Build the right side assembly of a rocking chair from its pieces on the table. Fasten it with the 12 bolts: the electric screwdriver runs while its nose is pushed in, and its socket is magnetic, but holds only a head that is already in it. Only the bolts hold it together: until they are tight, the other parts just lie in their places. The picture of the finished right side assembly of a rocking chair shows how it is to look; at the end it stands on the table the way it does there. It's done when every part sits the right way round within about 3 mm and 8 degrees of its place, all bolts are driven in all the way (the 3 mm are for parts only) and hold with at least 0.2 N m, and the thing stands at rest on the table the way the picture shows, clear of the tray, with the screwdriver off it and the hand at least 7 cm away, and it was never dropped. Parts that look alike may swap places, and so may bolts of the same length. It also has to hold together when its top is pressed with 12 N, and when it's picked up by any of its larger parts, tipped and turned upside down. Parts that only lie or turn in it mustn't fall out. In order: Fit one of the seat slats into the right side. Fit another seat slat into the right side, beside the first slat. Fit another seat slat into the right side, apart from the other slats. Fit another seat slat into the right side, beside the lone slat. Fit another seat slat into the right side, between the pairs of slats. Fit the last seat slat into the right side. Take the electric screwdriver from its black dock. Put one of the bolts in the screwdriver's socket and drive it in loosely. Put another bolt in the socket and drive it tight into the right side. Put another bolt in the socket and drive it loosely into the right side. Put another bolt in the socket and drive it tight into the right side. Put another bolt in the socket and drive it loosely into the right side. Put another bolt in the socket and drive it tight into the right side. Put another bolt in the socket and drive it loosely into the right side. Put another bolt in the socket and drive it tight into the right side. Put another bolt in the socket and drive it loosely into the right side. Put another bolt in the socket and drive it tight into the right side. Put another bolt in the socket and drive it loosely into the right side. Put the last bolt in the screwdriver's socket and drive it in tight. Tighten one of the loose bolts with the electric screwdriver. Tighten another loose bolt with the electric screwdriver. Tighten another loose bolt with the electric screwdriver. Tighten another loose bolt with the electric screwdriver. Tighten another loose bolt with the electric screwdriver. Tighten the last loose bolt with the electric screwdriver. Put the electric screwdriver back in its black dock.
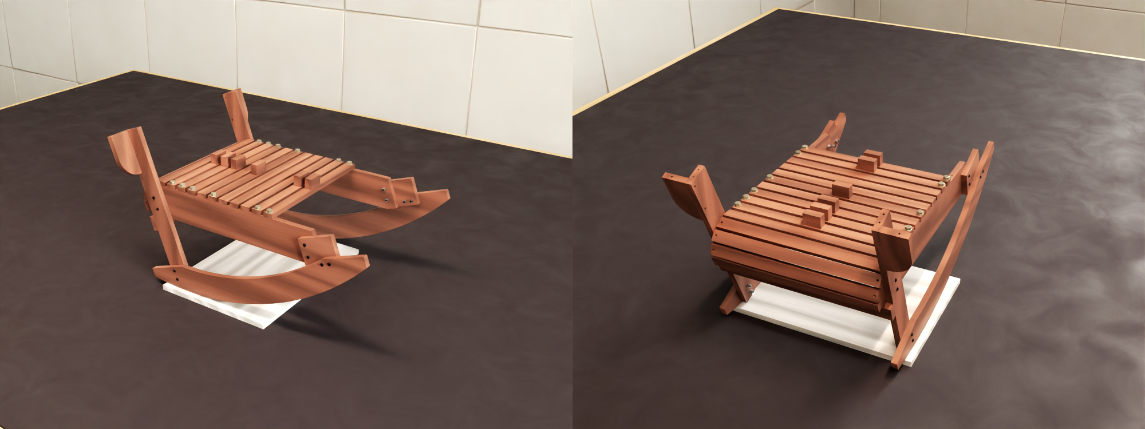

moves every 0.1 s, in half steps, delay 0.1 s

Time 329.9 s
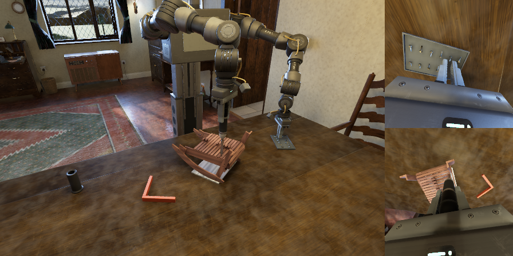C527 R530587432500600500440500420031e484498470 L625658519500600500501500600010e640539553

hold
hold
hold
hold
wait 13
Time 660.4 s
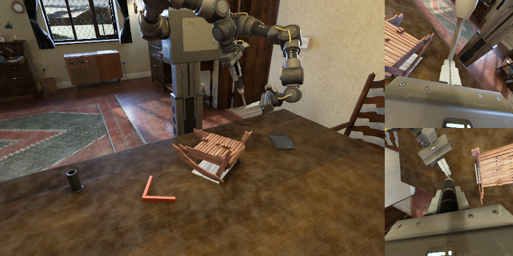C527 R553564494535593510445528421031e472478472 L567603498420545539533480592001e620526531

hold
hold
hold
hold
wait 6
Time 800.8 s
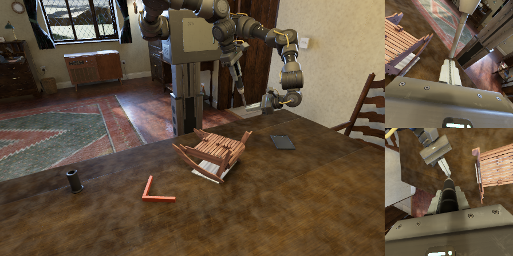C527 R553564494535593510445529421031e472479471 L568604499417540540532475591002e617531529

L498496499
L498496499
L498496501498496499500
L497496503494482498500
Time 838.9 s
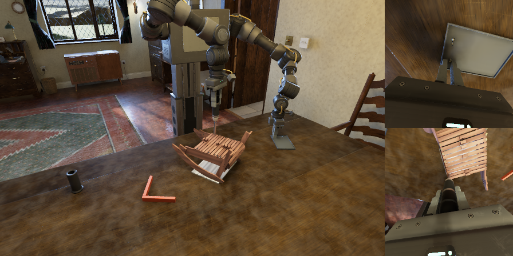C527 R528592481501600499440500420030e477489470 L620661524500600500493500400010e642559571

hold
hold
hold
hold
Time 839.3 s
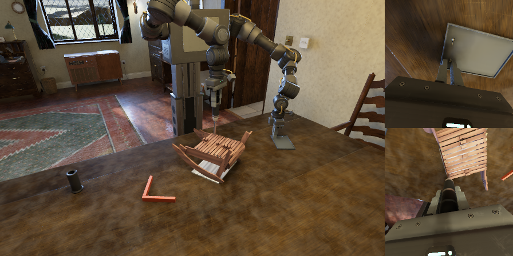C527 R528592481501600499440500420030e477489470 L620661524500600500493500400010e642559571

hold
hold
hold
hold
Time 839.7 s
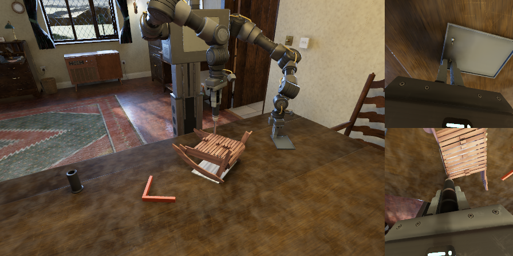C527 R528592481501600499440500420030e477489470 L620661524500600500493500400010e642559571

hold
hold
hold
hold
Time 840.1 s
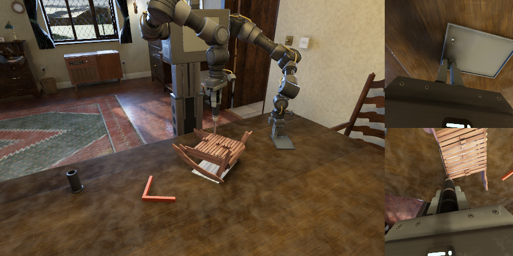C527 R528592481501600499440500420030e477489470 L620661524500600500493500400010e642559571

hold
hold
hold
hold
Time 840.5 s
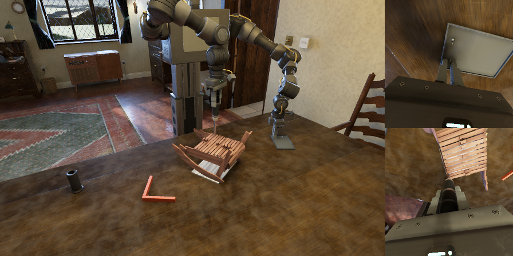C527 R528592481501600499440500420030e477489470 L620661524500600500493500400010e642559571

hold
hold
hold
hold
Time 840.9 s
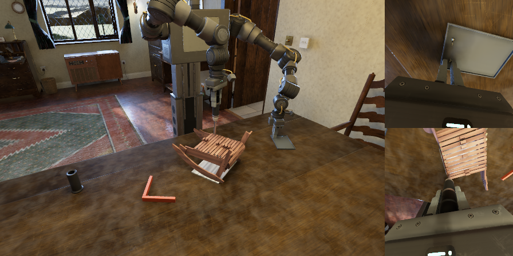C527 R528592481501600499440500420030e477489470 L620661524500600500493500400010e642559571

hold
hold
hold
hold
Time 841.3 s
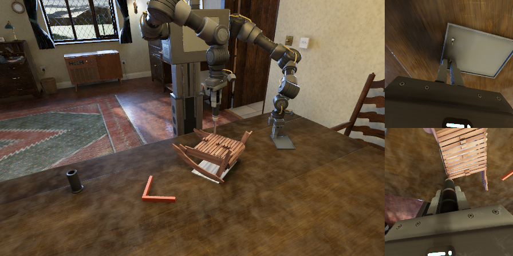C527 R528592481501600499440500420030e477489470 L620661524500600500493500400010e642559571

hold
hold
R500502500 L500502500500500500491
R498498499
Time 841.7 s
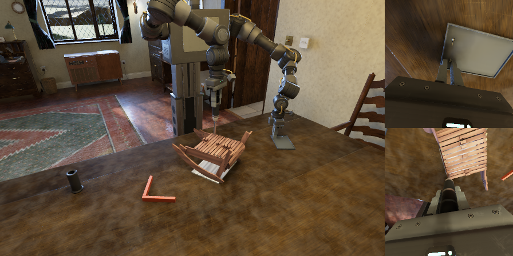C527 R528592481501600499440500420030e477489470 L620661524500600500493500400010e642559571

R488496497504500493500
R471500492507500481500
R460502489510500472500
R454506487511500468500
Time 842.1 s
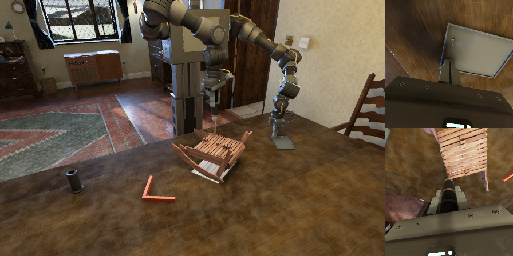C527 R525591481507600501441505420030e470489468 L620661524500600500492500400002e642559571

R456508488511500468500 L500500500
R460510489511500470500 L500496500
R461514489511500470500 L500490500
R461516489511500470500e381550510 L500484500
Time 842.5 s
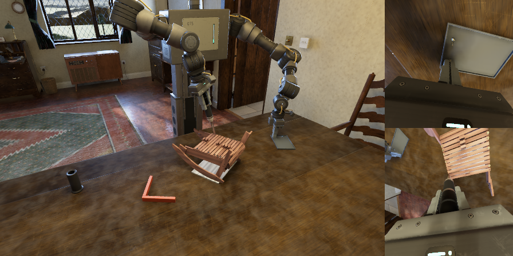C527 R516593478530595508444524421030e442497463 L620661524500600500492500400002e642559571

R467514491509500476500 L500486500
R483508495 L500492500
R496500499501500498500
R502494501
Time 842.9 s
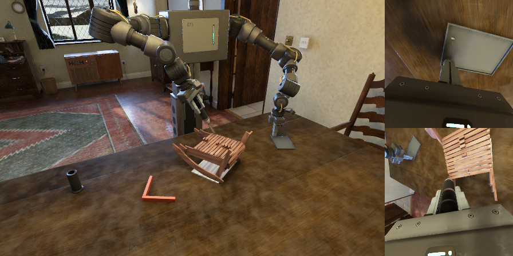C527 R510595476546588513450538423030e423505466 L620658524500600500493500400002e643558572

R499488502
R496480501
R488472497
R483466495
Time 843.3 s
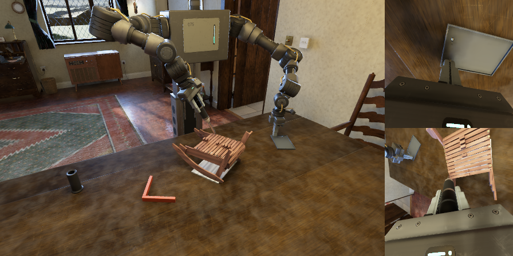C527 R510593476545588513449538422030e422504466 L620658524500600500493500400002e643558572

R482450497e480462511
R484428498499500504500
R504414499498500506500
R532414503498500506500
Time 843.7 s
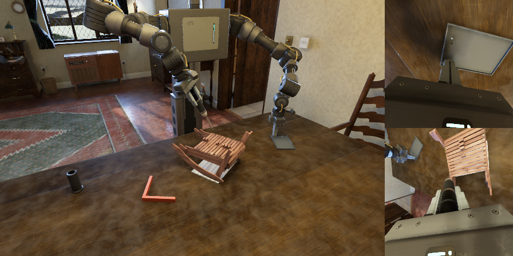C527 R507585475545588513449538423030e418496468 L620658524500600500493500400002e643557571

R560420507498500506500
R579428506498500508500e584438503
R585436509498500508500
R586434512498500506500
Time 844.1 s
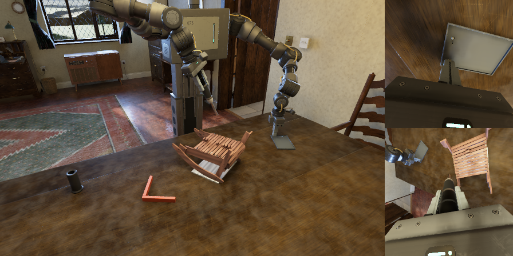C527 R516567476540591512447534422030e429484468 L620658524500600500493500400002e643558572

R582432513497500503500
R576438511497500503500
R564448510497500503500e569458519
R546462507
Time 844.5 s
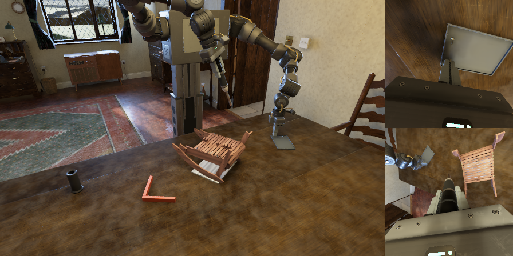C527 R531556478537592510446530422030e447474471 L620658524500600500493500400002e643558572

R526478503
hold
hold
hold
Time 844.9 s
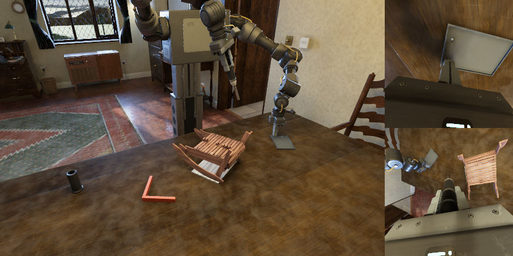C527 R540549479535593509445529421030e454470473 L620658524500600500493500400002e643558572

R499498502
hold
hold
hold
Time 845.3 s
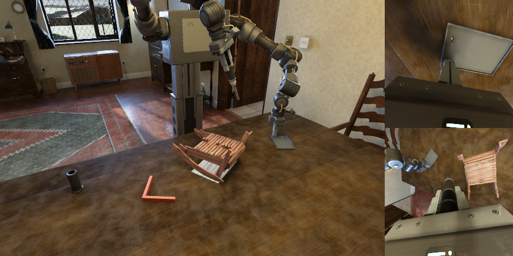C527 R540549479536593509446529421030e454470473 L620658524500600500493500400002e643558572

R498498499502500501500
hold
R498498501500500500500
R499498502
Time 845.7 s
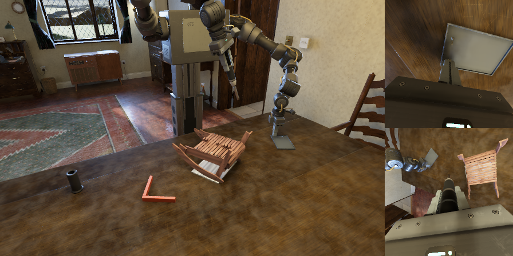C527 R540549479535593510445529422030e454470473 L620658524500600500493500400002e643558572

hold
hold
hold
hold
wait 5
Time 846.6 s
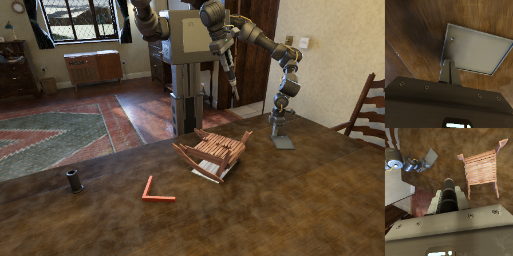C527 R540549479535593510445529421030e454470473 L620658524500600500493500400002e643558572

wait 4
L500498500
L498488499
L494474498498504501500
L484462491490524506500
L469458483481544507500
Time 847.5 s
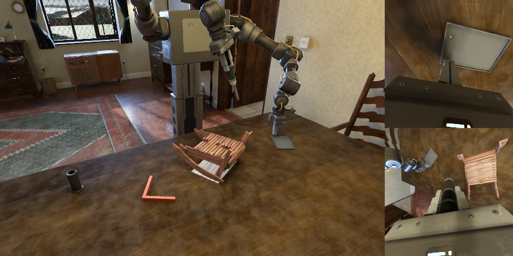C527 R540549479535593510445529421030e454470473 L619655524499600499490499401002e644557572

L455452475473558509500
L448448471467566507500
L444448470465570505500
L442450469462570502500e518480526
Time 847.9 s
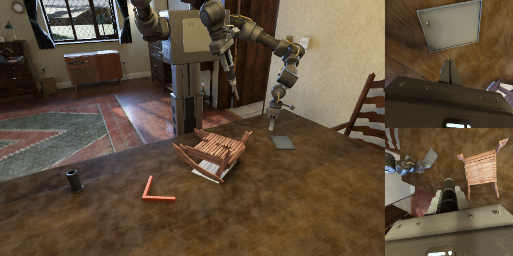C527 R540549479535593510445529421030e454470473 L610645518490598482450479416002e648553577

L443448467461566499500
L442446469457566496500
L444446470457564492500
L445448474453562489500
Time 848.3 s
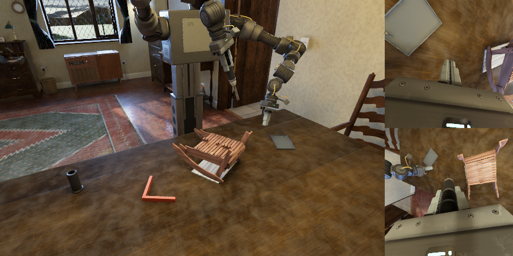C527 R540549479535593510445529421030e454470473 L598634512478590462418462457002e651549582

L445448474452560485500
L444450476451558482500
L445446472448556479500
R499498502 L446444470446554477500
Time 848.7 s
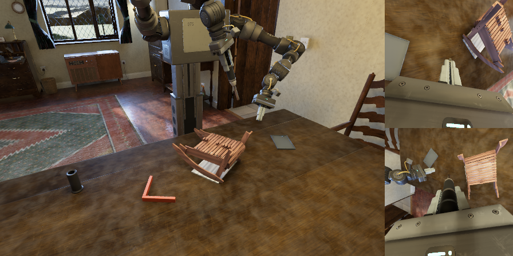C527 R540549479535593510445529421030e454470473 L587624507468578445406467507002e652550586

R507504510 L447442468445550474500
R516510523 L446444470444546472500
R532522542 L447446473444542470500e489520501
R542532557 L451448476448536471500
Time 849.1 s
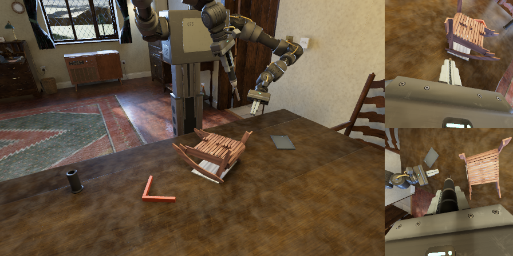C527 R541551481535593510445529421030e456470473 L577613501461562432410491544002e651554589

R544536558 L462460479459526476500
R536532543 L475474487471518484500
R526528526 L487486494484510491500
R517526515 L494494498
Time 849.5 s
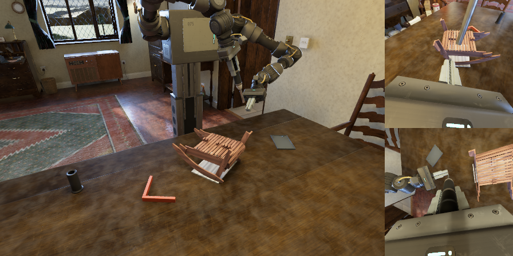C527 R551558492535593510445529421030e467473473 L569605497455547424423522559002e649557588

R510524509
R507520506
R503512503
hold
